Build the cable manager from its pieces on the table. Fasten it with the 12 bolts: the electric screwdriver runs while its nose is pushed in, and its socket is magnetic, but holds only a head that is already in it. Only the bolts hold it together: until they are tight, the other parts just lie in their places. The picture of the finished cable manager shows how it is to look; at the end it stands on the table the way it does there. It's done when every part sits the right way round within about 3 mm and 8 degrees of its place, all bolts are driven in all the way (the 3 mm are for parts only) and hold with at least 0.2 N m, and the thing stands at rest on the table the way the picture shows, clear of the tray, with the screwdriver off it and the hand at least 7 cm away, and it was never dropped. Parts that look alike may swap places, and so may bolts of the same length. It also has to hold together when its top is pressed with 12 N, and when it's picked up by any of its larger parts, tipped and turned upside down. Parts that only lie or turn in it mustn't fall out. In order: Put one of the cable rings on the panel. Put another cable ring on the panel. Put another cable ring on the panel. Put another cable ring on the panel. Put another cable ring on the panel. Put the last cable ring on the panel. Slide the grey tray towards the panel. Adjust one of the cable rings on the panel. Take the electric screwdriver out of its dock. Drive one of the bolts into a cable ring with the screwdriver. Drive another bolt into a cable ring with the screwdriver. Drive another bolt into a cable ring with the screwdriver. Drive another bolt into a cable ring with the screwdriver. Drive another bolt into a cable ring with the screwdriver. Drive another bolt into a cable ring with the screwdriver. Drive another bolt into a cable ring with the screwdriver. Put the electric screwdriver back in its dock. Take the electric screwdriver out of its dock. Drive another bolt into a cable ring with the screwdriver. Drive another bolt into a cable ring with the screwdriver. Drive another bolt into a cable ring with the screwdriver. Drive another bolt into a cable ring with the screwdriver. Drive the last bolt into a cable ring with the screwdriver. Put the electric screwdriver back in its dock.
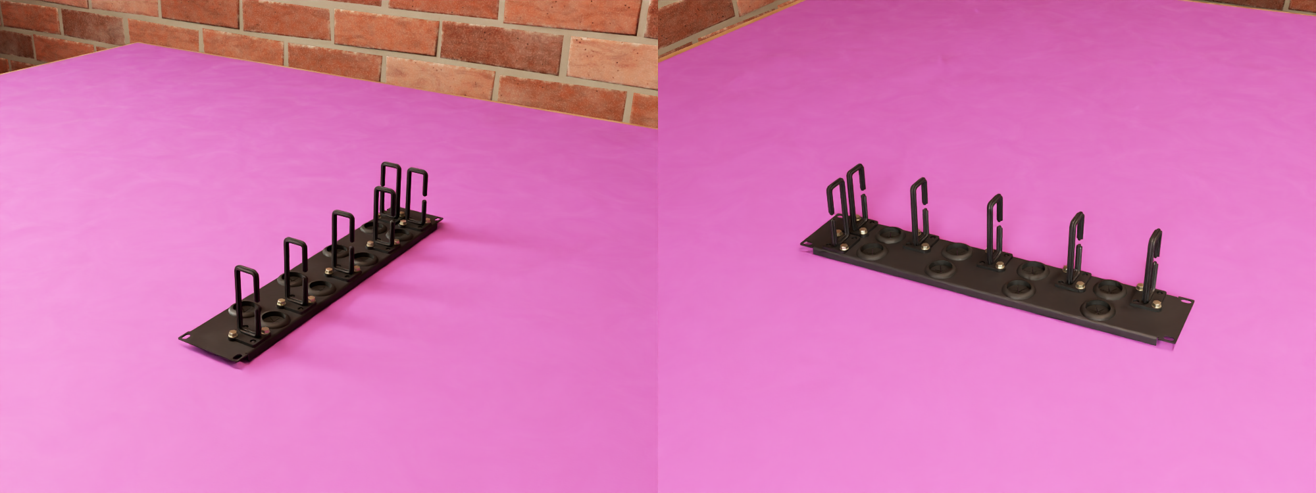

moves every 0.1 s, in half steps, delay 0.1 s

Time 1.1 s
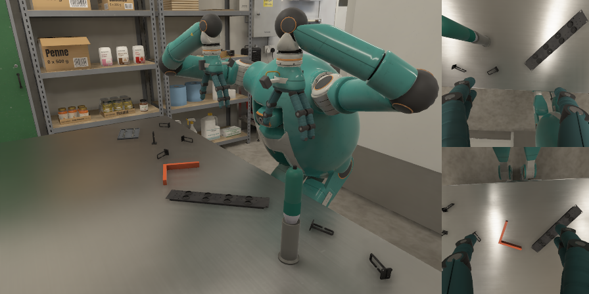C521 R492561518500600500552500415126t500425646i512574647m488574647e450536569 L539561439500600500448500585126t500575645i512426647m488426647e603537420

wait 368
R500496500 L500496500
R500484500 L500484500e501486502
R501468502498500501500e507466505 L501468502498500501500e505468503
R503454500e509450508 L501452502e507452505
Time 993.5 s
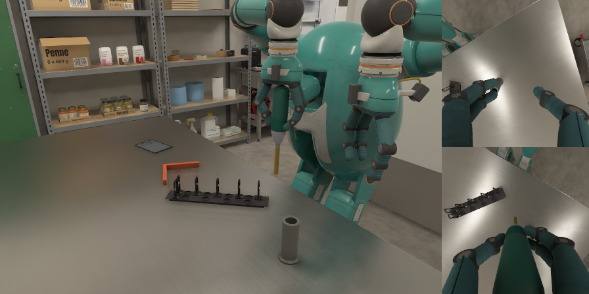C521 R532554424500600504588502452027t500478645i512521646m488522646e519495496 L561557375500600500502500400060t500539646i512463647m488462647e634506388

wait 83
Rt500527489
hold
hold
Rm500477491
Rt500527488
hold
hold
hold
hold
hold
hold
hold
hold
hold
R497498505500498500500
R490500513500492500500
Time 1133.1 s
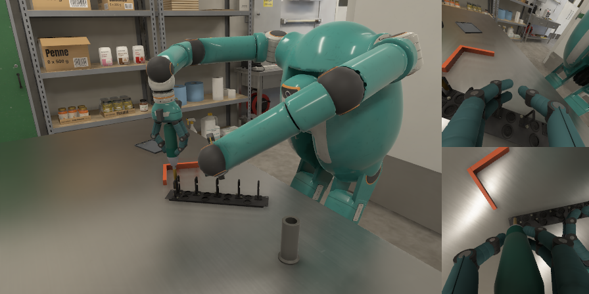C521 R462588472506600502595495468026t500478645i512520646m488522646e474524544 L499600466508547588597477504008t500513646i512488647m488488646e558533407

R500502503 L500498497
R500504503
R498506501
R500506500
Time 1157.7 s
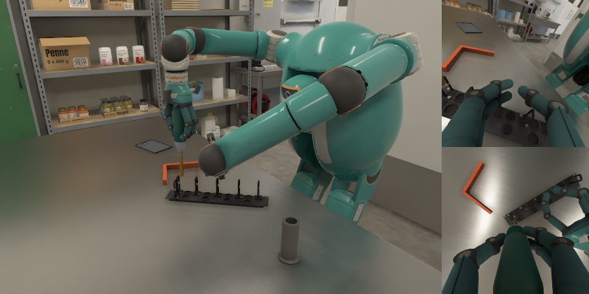C521 R469574468499600502578502437026t500478645i512520646m488522646e475515542 L499600465508547588597477504008t500513646i512488647m488487647e558533406

R476492540500512500500
R468490552500514500500
R462486560497514500500
R460486564497516500500
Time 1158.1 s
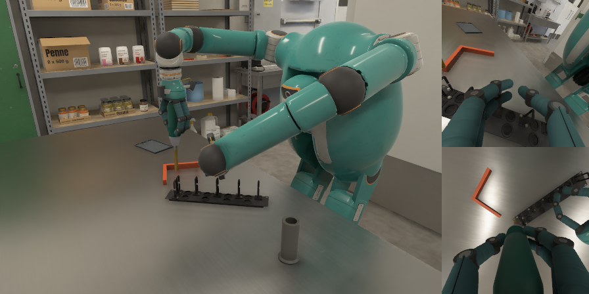C521 R463572477499600502572502431026t500478645i512520646m488522646e473514548 L499600465508547588597477504008t500513646i512488647m488487647e558533406

R458486566500518500500
R460488564502518499500
R460490564500516500500
R462490567500516500500
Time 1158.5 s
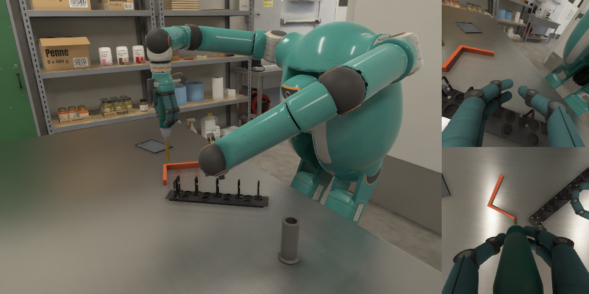C521 R454570491500600501563501422026t500478645i512520646m488522646e472513561 L499600465508547588597477504008t500513646i512488647m488487647e558533406

R462490570500518500500
R462492570499518498500
R463496572499518498500
R460496571500518500500e510490554
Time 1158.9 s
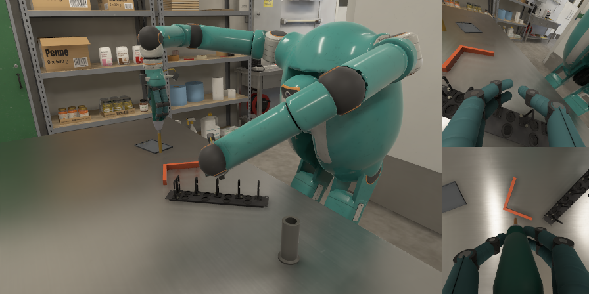C521 R446569506501600500552500415026t500478645i512520646m488522646e473512574 L499600465508547588597477504008t500513646i512488647m488487647e558533406

R459496573500518500500
R461496569500518500500
R464498569500518500500
R464502569500518500500
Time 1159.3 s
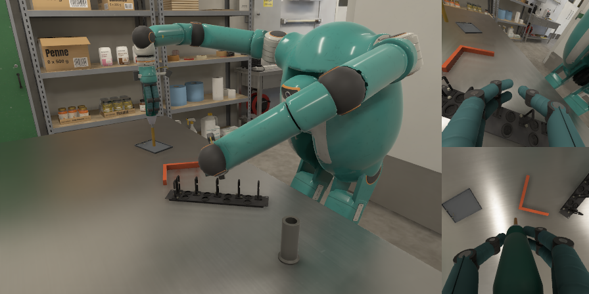C521 R437569521501600500540500409026t500478645i512520646m488522646e475510585 L499600465508547588597477504008t500513646i512488647m488487647e558533406

R462504570500518500500
R463506572500518500500
R465504570498518501500
R466506569498516501500
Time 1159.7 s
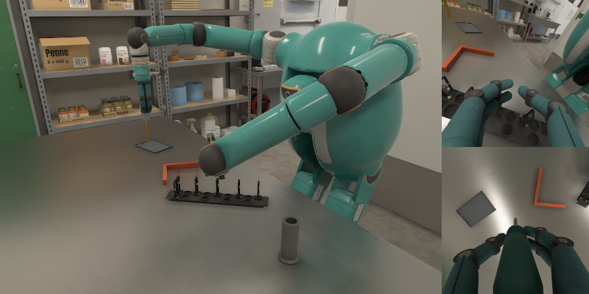C521 R429570537501600500528499404026t500478645i512520646m488522646e477511593 L499600465508547588597477504008t500513646i512488647m488487647e558533406

R467506566500516500500t500527488
R468508568500516500500
R470508571500518500500
R473510571500516500500
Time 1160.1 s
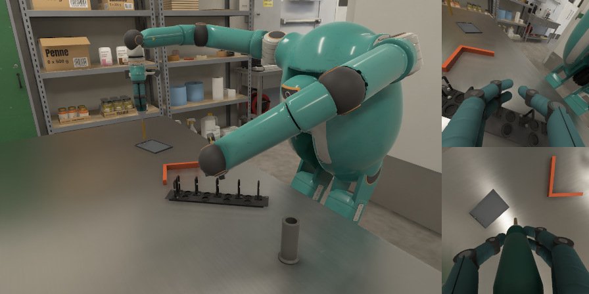C521 R421573553501600499514499401026t500478645i512520646m488522646e480512600 L499600465508547588597477504008t500513646i512488647m488487647e558533406

R475512567500516500500
R476516569500516500500
R479520569499516498500
R482520572499514498500
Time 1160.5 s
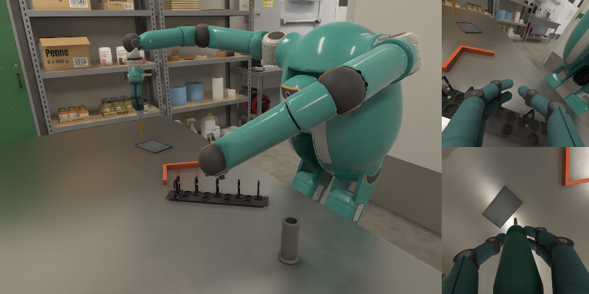C521 R416576568502600498502498400026t500478645i512520646m488522646e482513604 L499600465508547588597477504008t500513646i512488647m488487647e558533406

R482520572500514500500
R480520563501512502500
R482524551500510500500
R483524532500508500500e493510488 L500500500
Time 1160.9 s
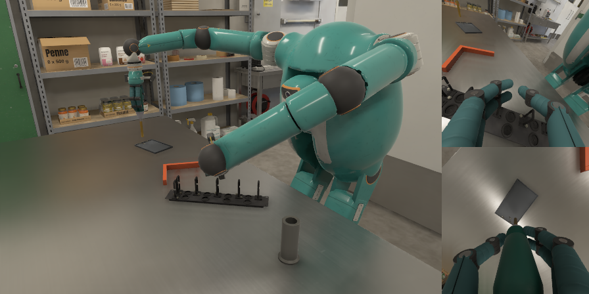C521 R412581581502600498494498400026t500478645i512520646m488522646e483515605 L499600465508547588597477504008t500513646i512488647m488487647e558533406

R482524520
R485516507
R493518504
hold
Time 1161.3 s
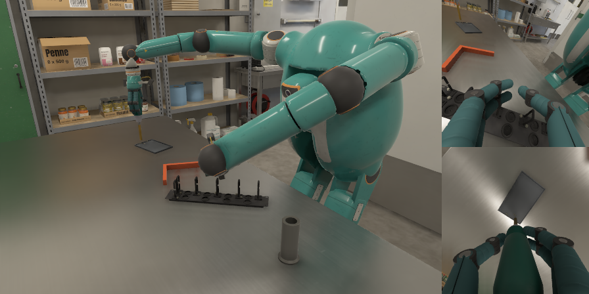C521 R409587584502600498491498400026t500478645i512520646m488522646e481518602 L499600465508547588597477504008t500513646i512488647m488487647e558533407

hold
R500496500
hold
hold
hold
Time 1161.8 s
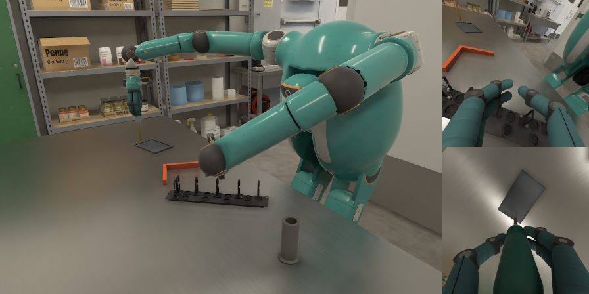C521 R409586585502600498491498400026t500478645i512520646m488522646e481518602 L499600465508547588597477504008t500513646i512488647m488487647e558533407

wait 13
R502498499
R506502498
R512504498
R516506497
R513506497
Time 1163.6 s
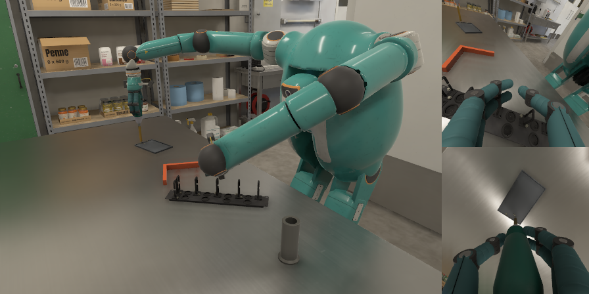C521 R410587584501600498491498400026t500478645i512520646m488522646e482518604 L499600465508547588597477504008t500513646i512488647m488487647e558533407

R509506498
R504506499
hold
R500500500502498499500
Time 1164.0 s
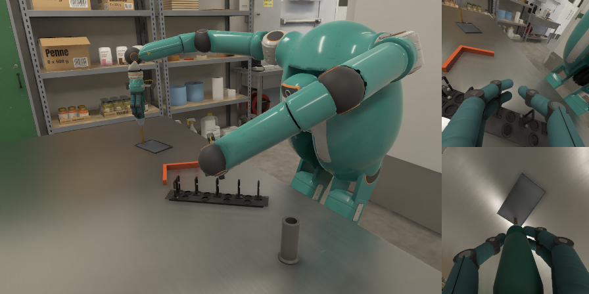C521 R412589584501600498491498400026t500478645i512520646m488522646e482518605 L499600465508547588597477504008t500513646i512488647m488487647e558533407

R499498498500492500500
R499498498500480500500
R500500500500460500500
R500500500500440500500
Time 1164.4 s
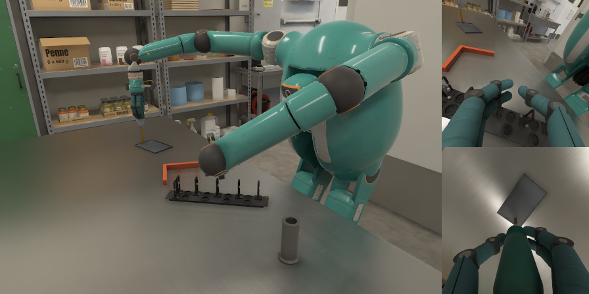C521 R412589584502600498498498400026t500478645i512520646m488522646e482518604 L499600465508547588597477504008t500513646i512488647m488487647e558533407

R500498500500426500500
R500498500500418500500
R500498500500416500500
R500500500500414500500
